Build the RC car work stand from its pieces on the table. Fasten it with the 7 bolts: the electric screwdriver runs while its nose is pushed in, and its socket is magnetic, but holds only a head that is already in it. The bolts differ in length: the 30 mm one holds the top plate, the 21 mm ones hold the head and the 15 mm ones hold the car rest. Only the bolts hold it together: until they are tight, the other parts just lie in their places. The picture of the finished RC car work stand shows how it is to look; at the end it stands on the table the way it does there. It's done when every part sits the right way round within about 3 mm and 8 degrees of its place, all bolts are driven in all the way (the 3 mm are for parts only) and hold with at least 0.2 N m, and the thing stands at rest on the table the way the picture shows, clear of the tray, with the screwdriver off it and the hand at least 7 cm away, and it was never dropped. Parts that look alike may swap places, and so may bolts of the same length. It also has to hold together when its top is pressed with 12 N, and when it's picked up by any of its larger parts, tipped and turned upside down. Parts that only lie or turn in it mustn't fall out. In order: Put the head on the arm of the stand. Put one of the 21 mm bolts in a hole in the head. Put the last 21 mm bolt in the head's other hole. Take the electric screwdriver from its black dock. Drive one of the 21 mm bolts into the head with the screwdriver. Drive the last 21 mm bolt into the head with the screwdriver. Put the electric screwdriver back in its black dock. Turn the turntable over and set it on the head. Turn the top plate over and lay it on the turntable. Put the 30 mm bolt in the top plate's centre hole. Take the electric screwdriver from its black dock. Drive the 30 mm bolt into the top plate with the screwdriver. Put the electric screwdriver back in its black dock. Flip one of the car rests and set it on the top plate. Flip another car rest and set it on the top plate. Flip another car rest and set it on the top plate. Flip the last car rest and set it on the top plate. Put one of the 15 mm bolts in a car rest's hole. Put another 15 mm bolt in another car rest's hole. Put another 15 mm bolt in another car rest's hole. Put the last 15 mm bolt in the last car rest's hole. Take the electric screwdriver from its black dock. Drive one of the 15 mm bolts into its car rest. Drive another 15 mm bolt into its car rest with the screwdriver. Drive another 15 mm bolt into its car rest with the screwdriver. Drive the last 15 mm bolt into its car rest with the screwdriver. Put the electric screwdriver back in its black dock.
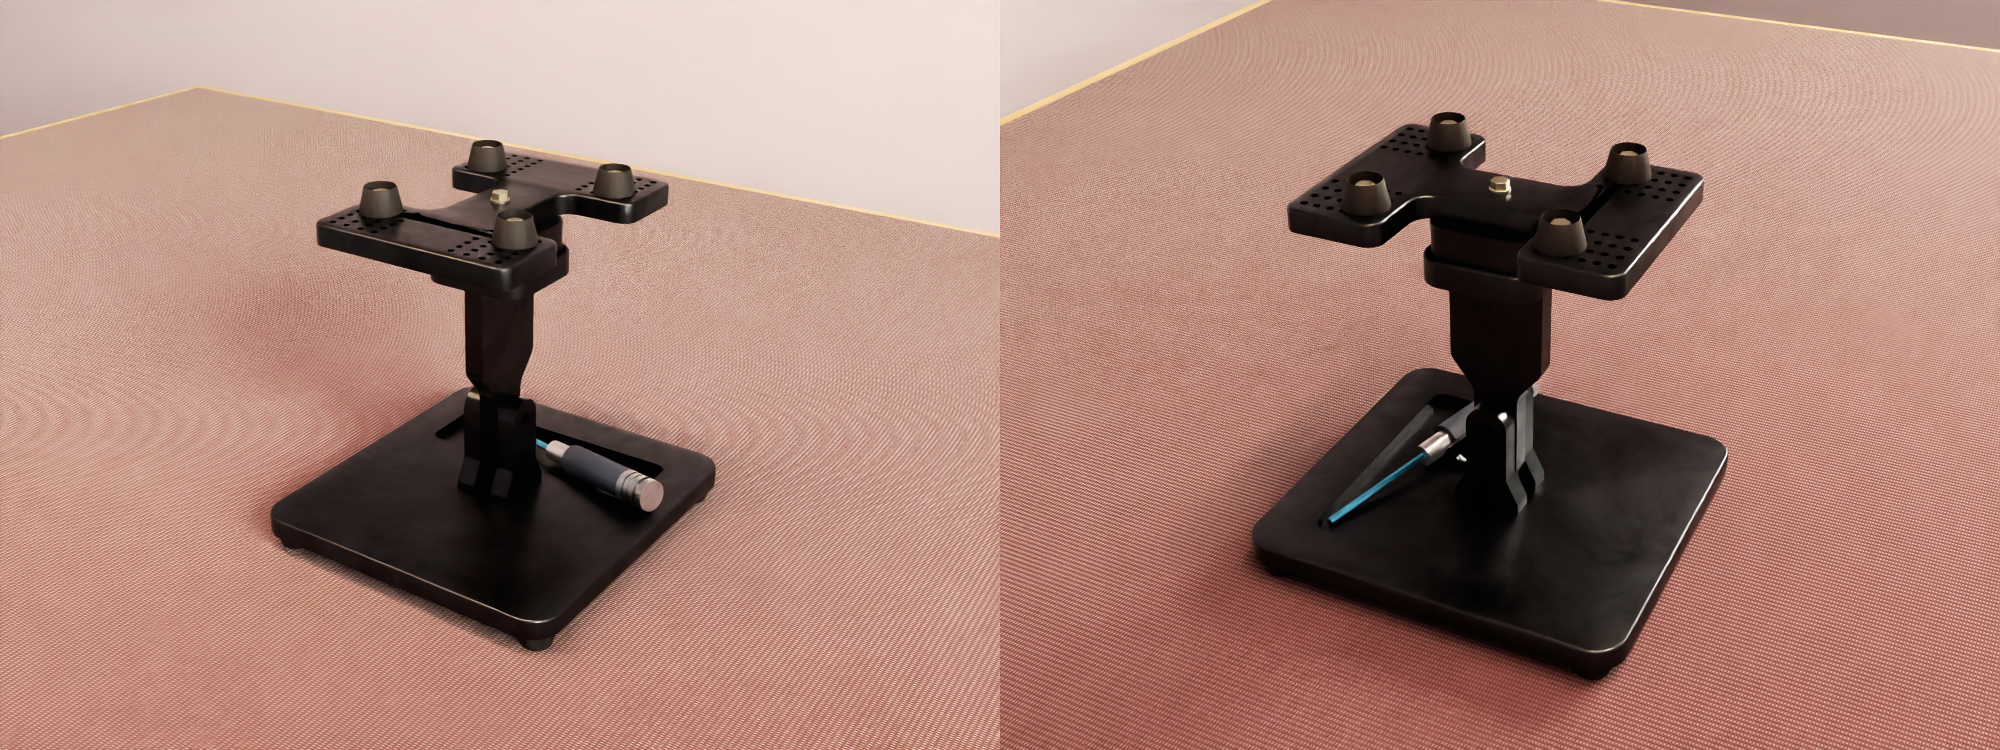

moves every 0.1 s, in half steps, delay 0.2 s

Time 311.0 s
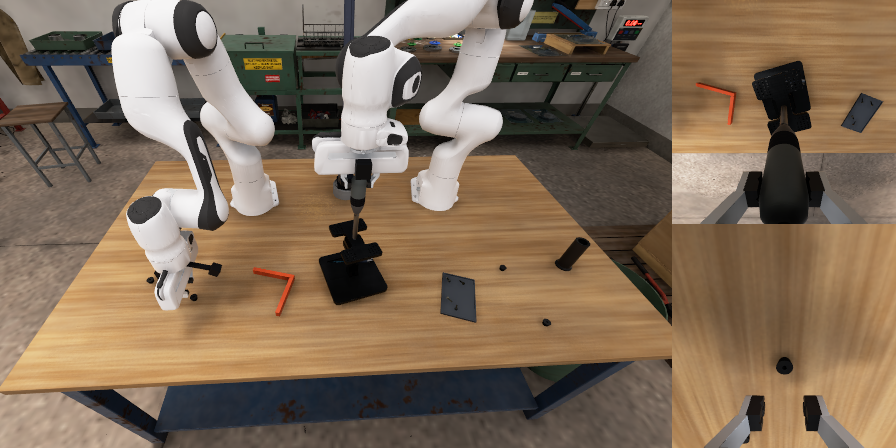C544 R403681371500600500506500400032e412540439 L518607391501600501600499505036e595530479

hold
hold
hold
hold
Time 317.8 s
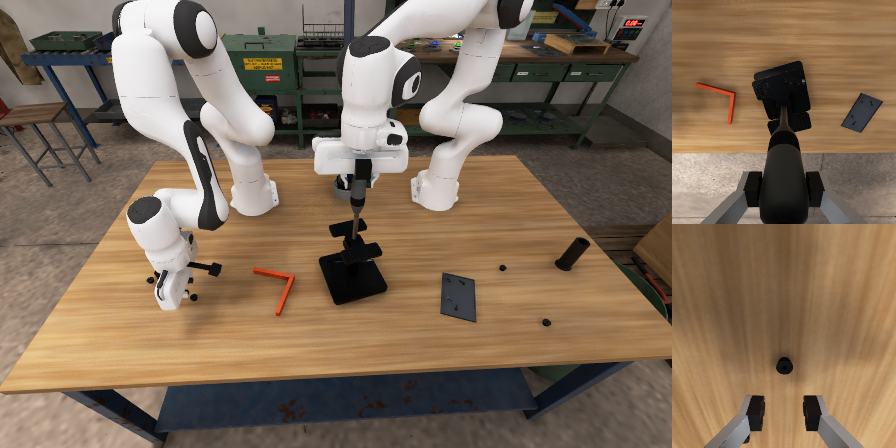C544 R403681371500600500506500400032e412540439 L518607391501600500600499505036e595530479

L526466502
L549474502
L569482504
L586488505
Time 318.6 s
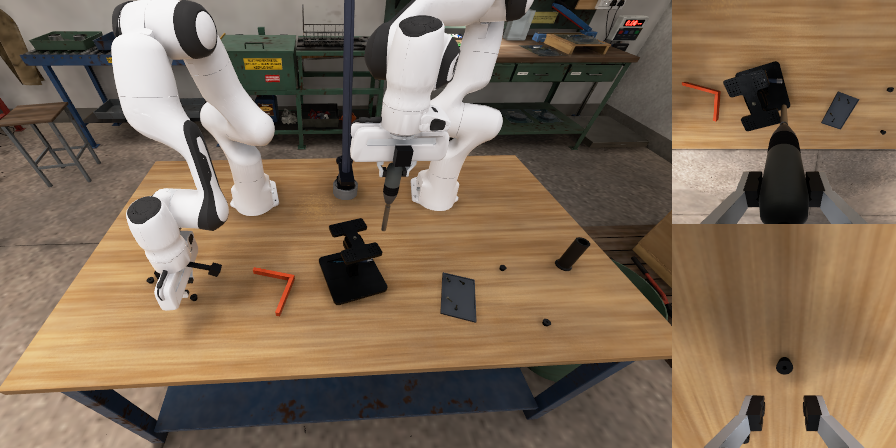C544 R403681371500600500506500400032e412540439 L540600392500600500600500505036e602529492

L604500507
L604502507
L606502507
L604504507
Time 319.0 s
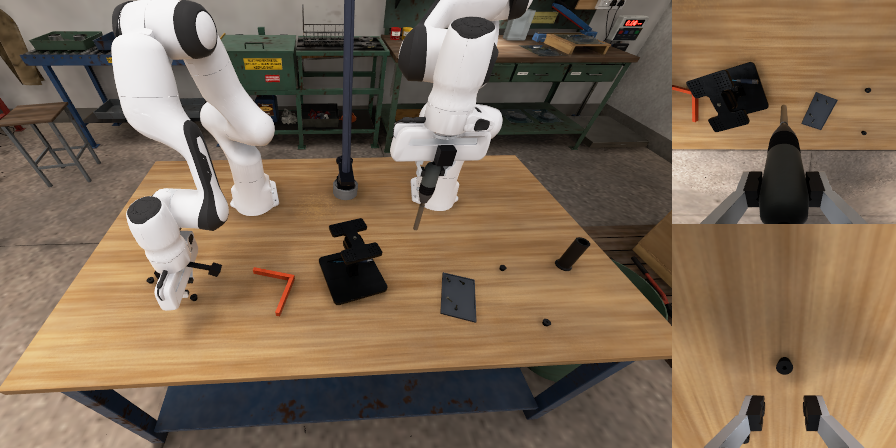C544 R403681371500600500506500400032e412540439 L562600394500600500600500505036e607530503

L604504507
L601504506
L601504506
L602504508
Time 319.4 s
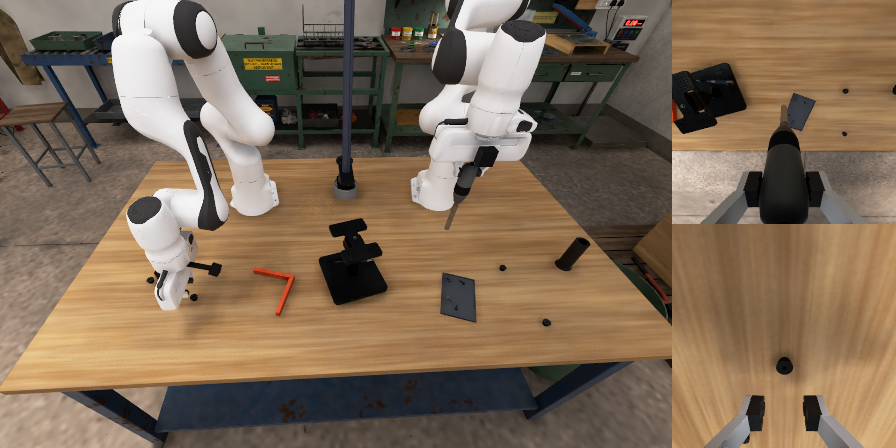C544 R403681371500600500506500400032e412540439 L584602396500600500600500505036e610532511

L604506507
L603506505
L601506506
L602506508
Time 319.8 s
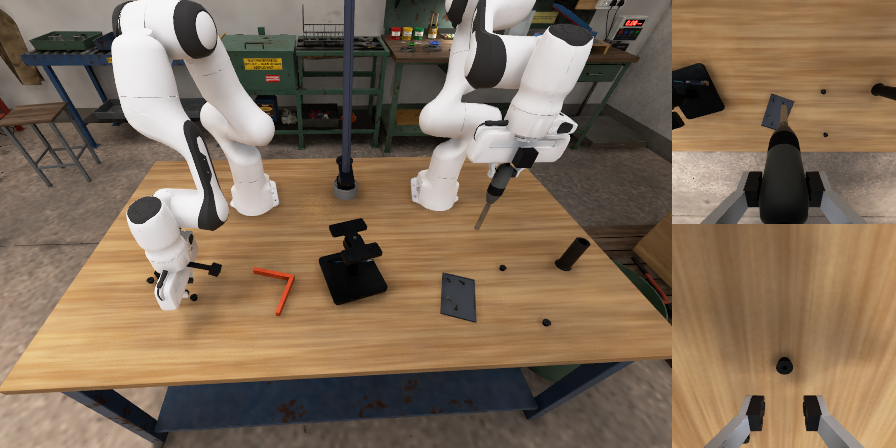C544 R403681371500600500506500400032e412540439 L605603397500600501600500505036e611534516

L604506507
L604508507
L603508505
L603508505
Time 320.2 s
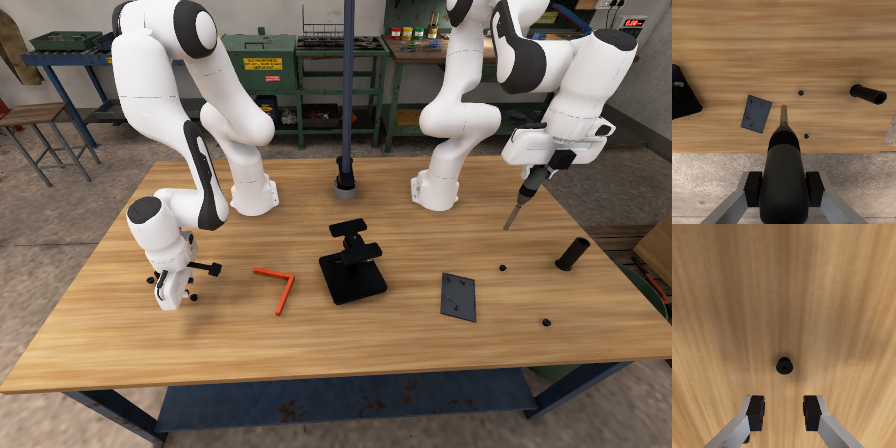C544 R403681371500600500506500400032e412540439 L627605399500600501600500505036e611534517

L603510505
L606510507
L604512507
L603512505
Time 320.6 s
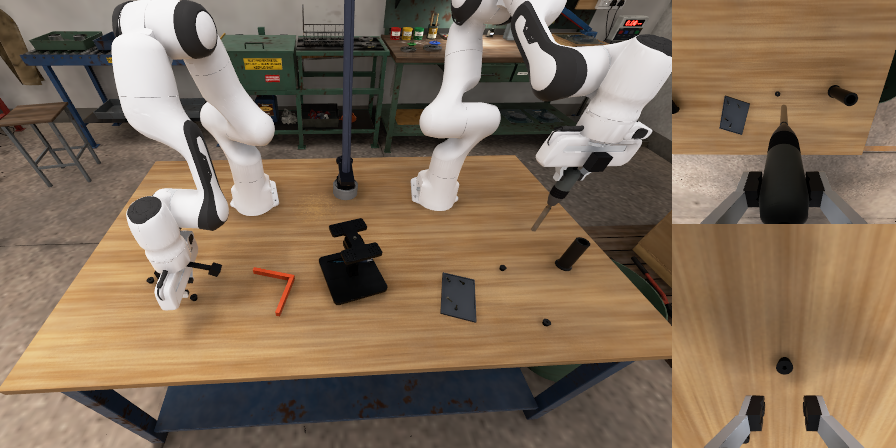C544 R403681371500600500506500400032e412540439 L648607400499600501600500505036e612533514

L602514504
L602516504
L601520504
L592522505
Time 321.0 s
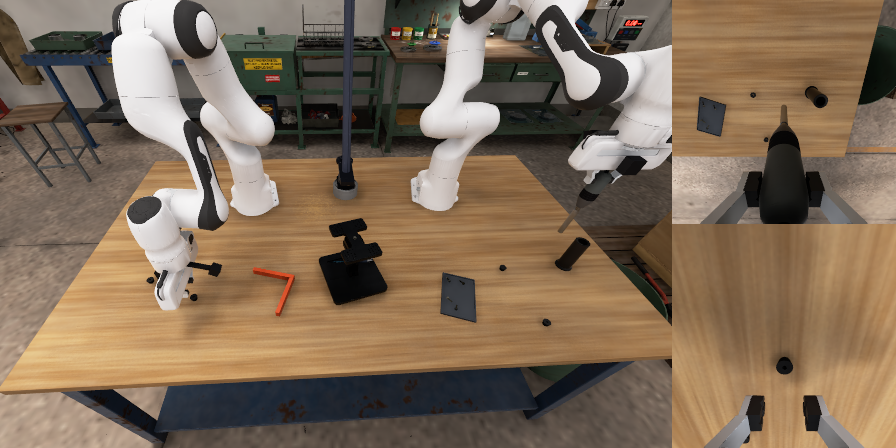C544 R403681371500600500506500400032e412540439 L670611402499600501600501505036e614531506

L580524505
L558520502
L536516501
L518508498
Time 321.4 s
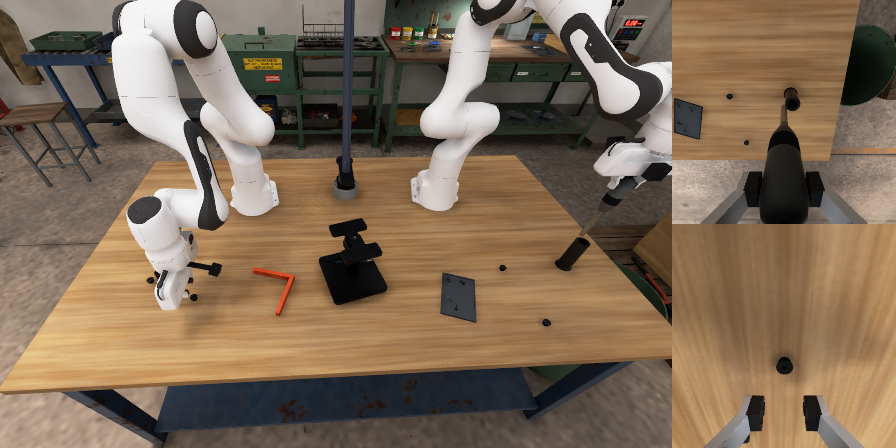C544 R403681371500600500506500400032e412540439 L686615403499600500600501505036e617530495

hold
hold
hold
L500498500
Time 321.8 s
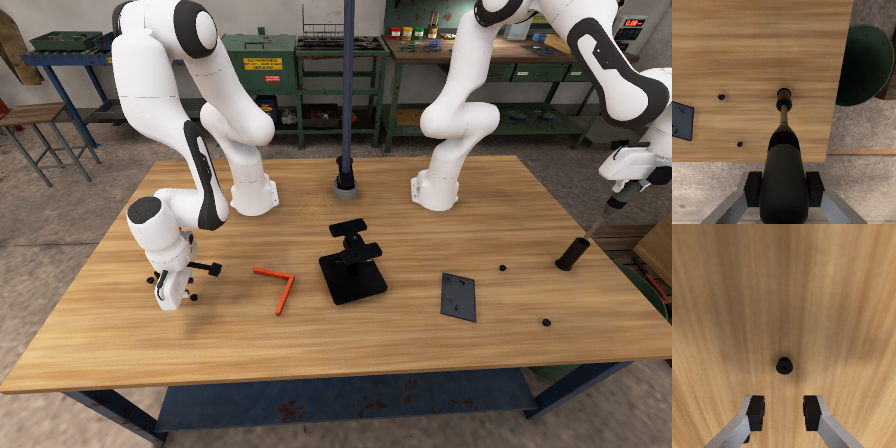C544 R403681371500600500506500400032e412540439 L691617403500600500600500505036e618530492

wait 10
L500502500
L500510500
L500524500
L500538500
L501550502
L501554502
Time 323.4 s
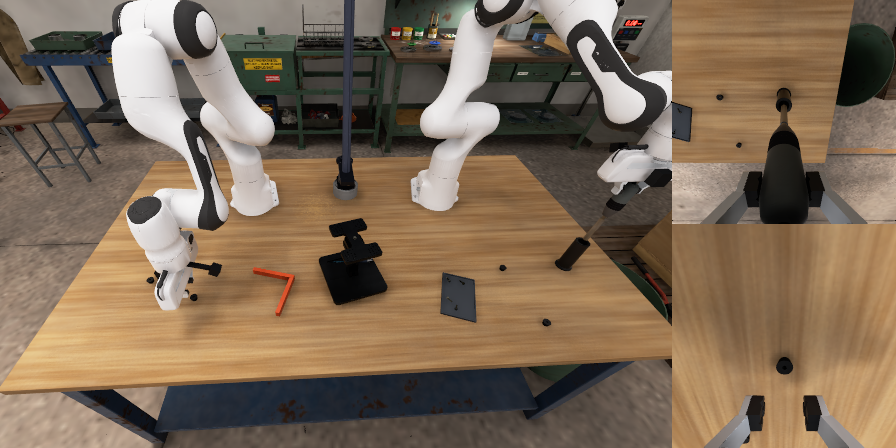C544 R403681371500600500506500400032e412540439 L691620403500600500600500505036e618530490

L501560502
L500562500
L498562501
L500556500
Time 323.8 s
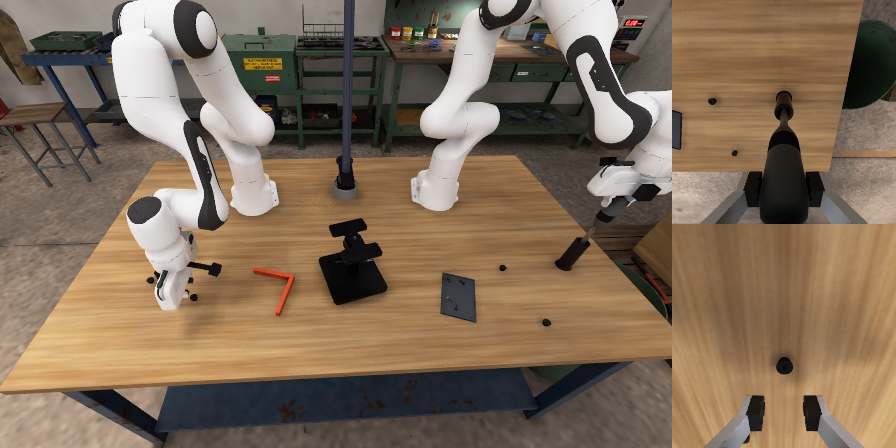C544 R403681371500600500506500400032e412540439 L691631403500600500600500505036e620530484

L500546500
L500534500
L502522499
L500516500
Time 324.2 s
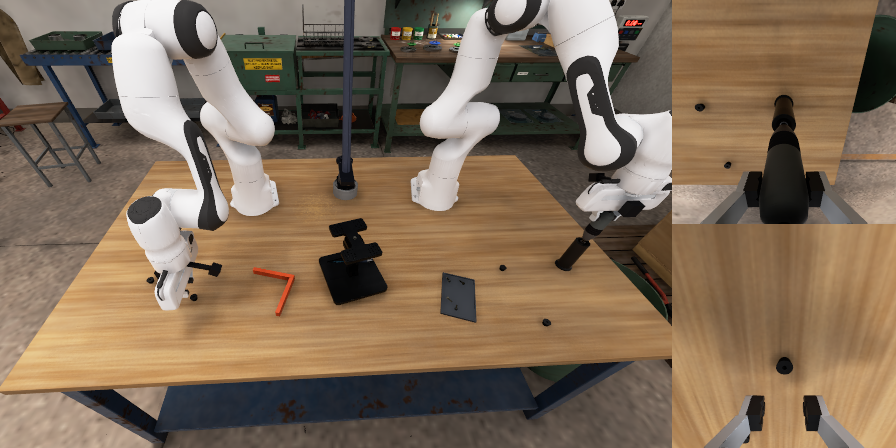C544 R403681371500600500506500400032e412540439 L691644403500600501600500505036e621531476

L500510500
L500506500500500500520
L500502500
hold
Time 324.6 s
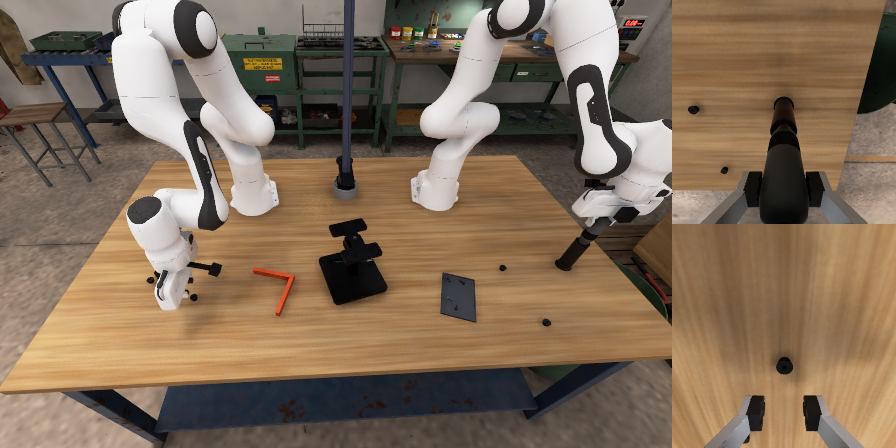C544 R403681371500600500506500400032e412540439 L691648403500600500600500505036e621531472

hold
hold
hold
hold
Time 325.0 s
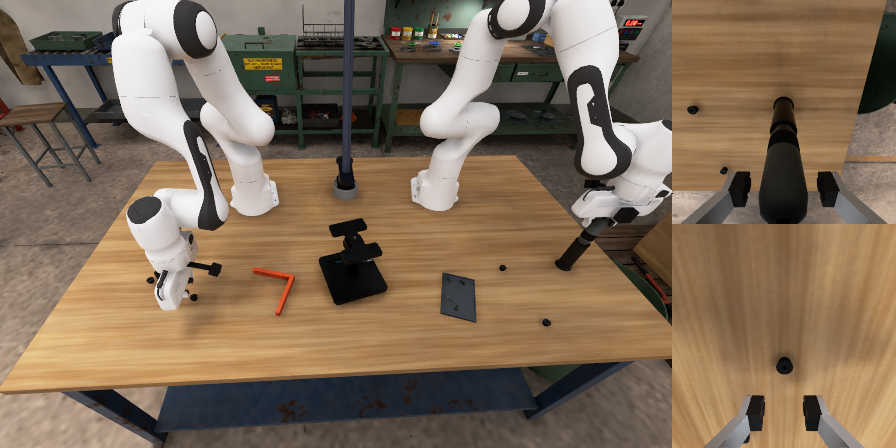C544 R403681371500600500506500400032e412540439 L691648403500600500600500505056e621531472

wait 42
R500502500
R500510500
R502520499
R504534501
R504542501
R502540499
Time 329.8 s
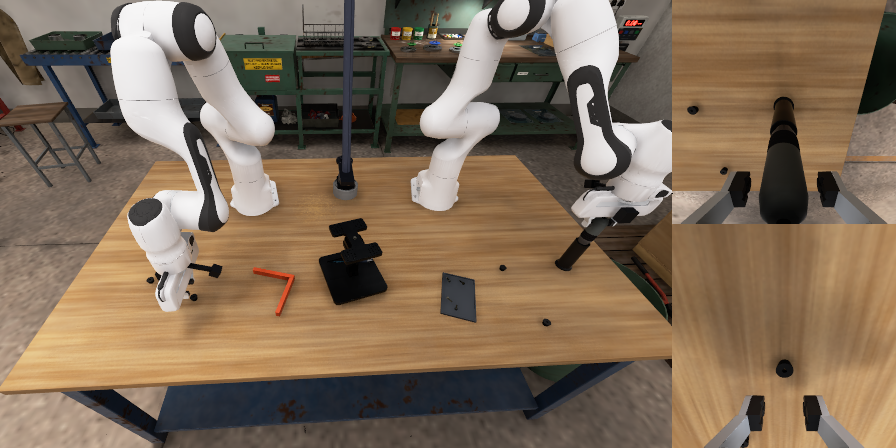C544 R403683370500600500506500400032e411541437 L691648403500600500600500505056e621531472

R499530498
R500520500
R501512502
hold
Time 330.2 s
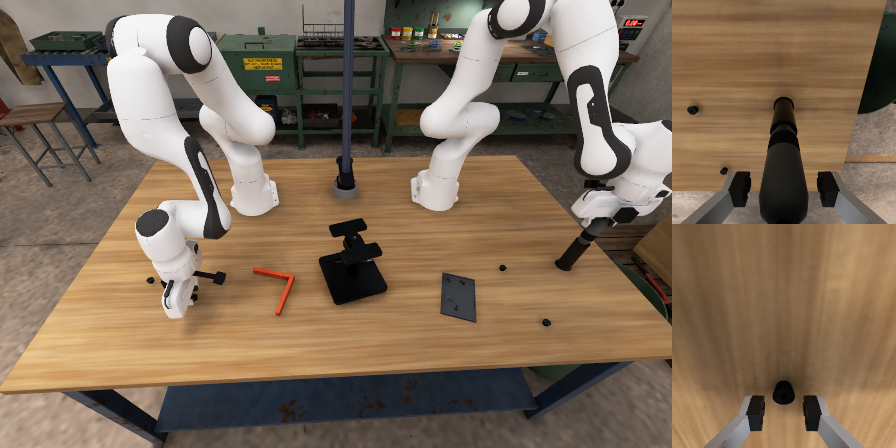C544 R403690370500600500506500400032e410545431 L691648403500600500600500505056e621531472

hold
R500500500500500500496
hold
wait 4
R500500500500500500496
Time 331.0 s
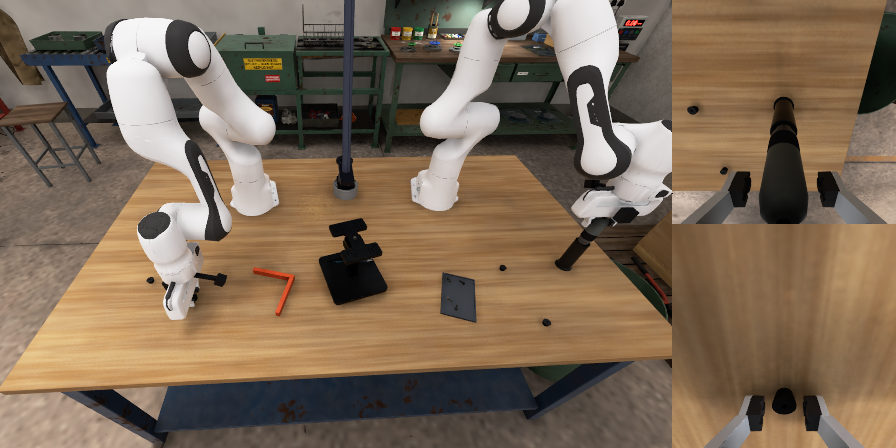C544 R403692370500600500506500400032e409546430 L691648403500600500600500505056e621531472

hold
R500500500500500500496
hold
R500500500500500500496
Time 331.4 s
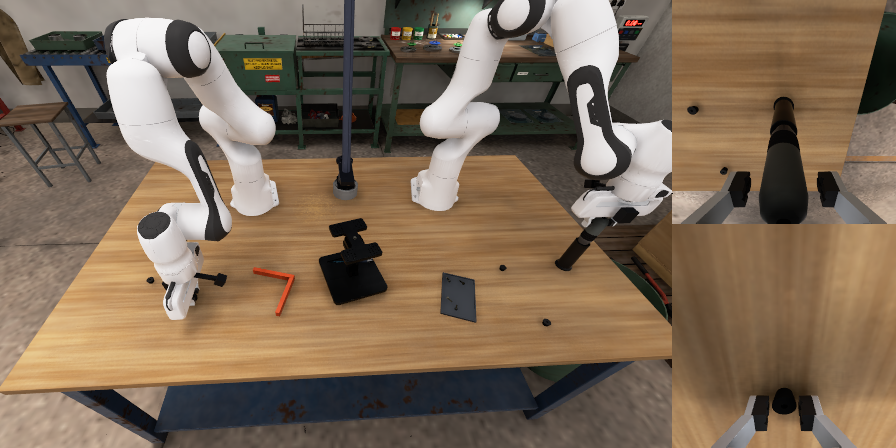C544 R403692370500600500506500400025e409546430 L691648403500600500600500505056e621531472

hold
hold
hold
R500500500500500500496
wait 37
R500498500
R502490499499502498500 L500492500
R508478499499502496500 L500482500
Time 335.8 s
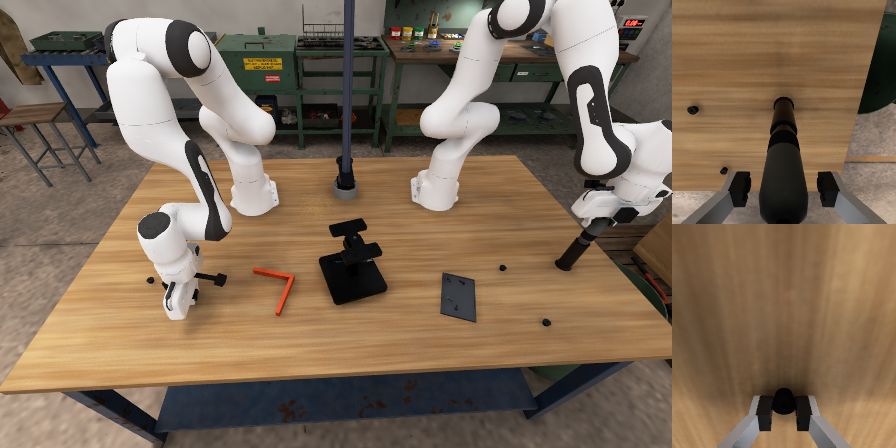C544 R403692370500600500506500400019e409546430 L691648403500600500600500505056e621531472

R521458499501504491500 L497466499
R532440502503508484500 L491454499499500503503
R549426501502512476500 L475444496498496507500
R564422502504514469500 L456442494500494513497
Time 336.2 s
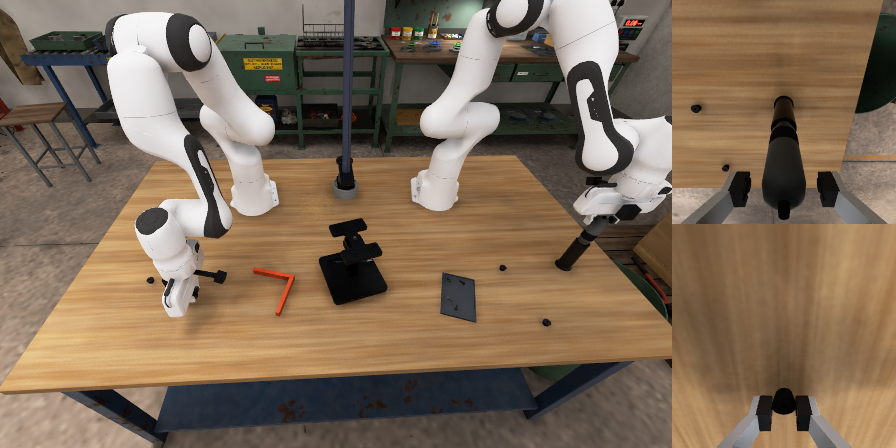C544 R406687371503600500504500400019e409544434 L691645403500600500600500505056e621531475

R575422502506516466500 L432448487503492520500
R581426502507516464500 L414458483502488525492
R585428501509516463500 L403468480501486529500
R587430500509516463500 L397472482502486531500
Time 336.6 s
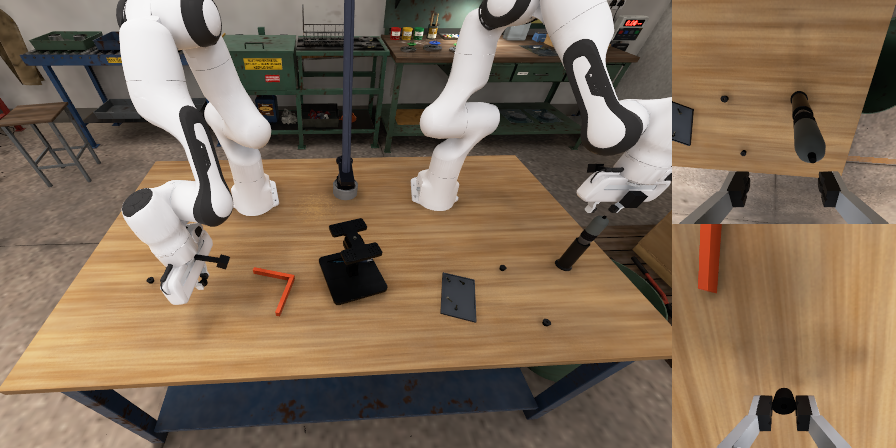C544 R417672371522598501494502400019e414536447 L682633402492600500599508510053e619530486

R587430500509516465500 L395474483503486533500e503502527
R587434502511514465500 L394476481503486533495
R589434502511512463500 L396480480505488532500
R591436501511512463500 L394480481505488532500
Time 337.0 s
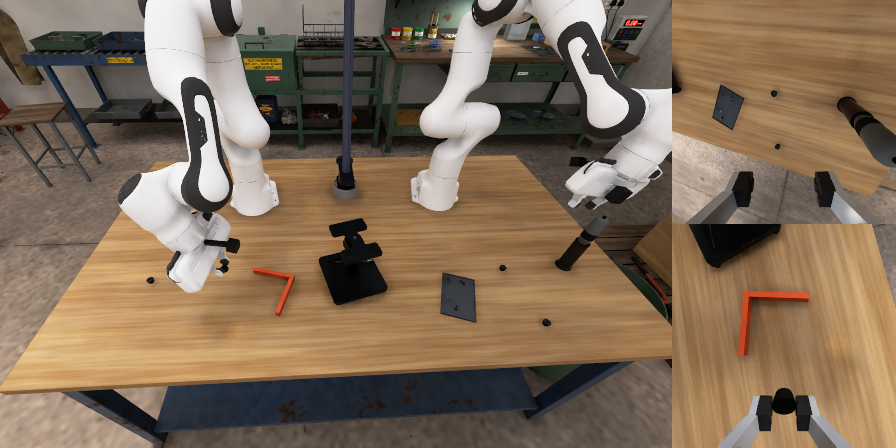C544 R435658372545589502483511402019e424532456 L662627398472596499594528520051e618530493

R592436503513514464500 L394480481506488532500
R592436505515514463500 L396480480506488532496
R594436504515512463500 L394484481506488532500
R594438502515510463500 L394482481507488534500
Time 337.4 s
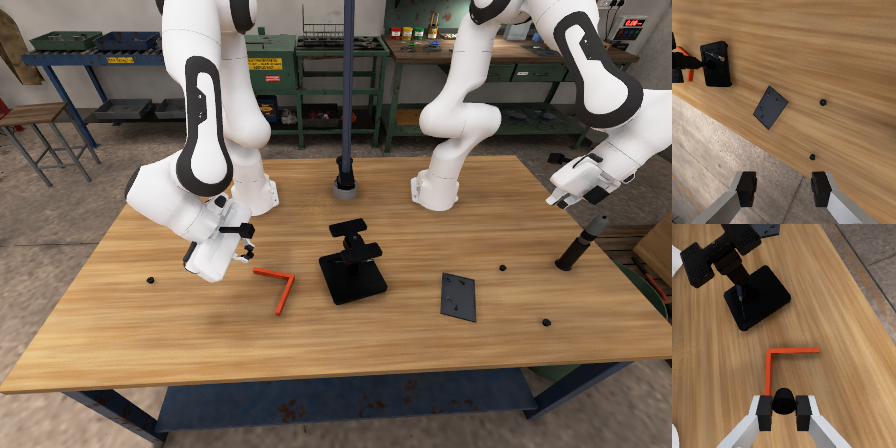C544 R454645372566575504478524405019e431530462 L640622394452587498583547530046e618530496

R594442502515508463500e518500509 L394482479507488534500
R594442502515510463500 L394484479509490533496
R594442504516508465500 L394484481508490531500
R594442504518508465500 L392484481508490531500
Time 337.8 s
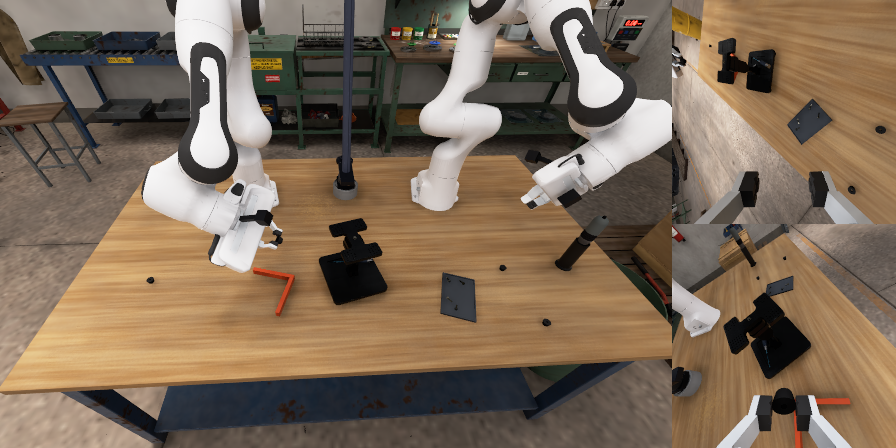C544 R473632373582556505478539411019e435530465 L618619390434575497568562540042e618530495

R594444504517506463500 L394482481509490533500
R594446504517506463500 L397484482511492532496
R596446504518504465500 L397484482511492532500
R596448504518504466500 L395486483511492532500
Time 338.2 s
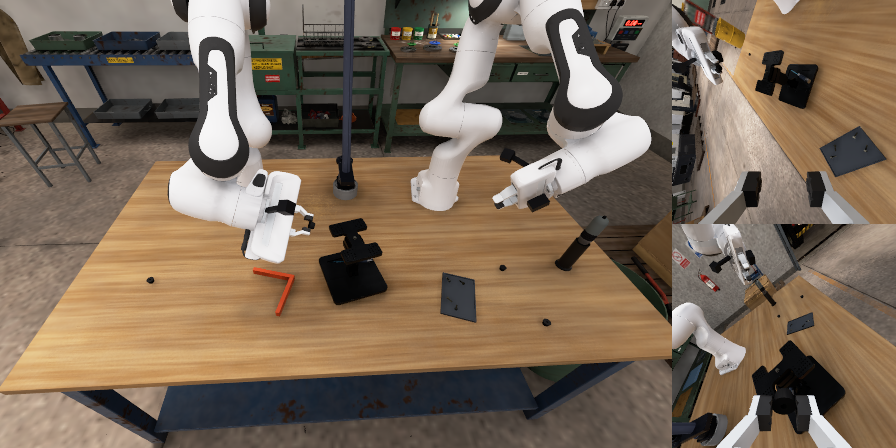C544 R493620374594534505485555418019e437530466 L596615386419559496550572549038e618530493

R590456504517504469500 L397486482513492532500
R579464503514502472500 L397486482513494532500
R558476504510502480500 L397486482513494532500
R536484501506502487500 L395488483513494532503
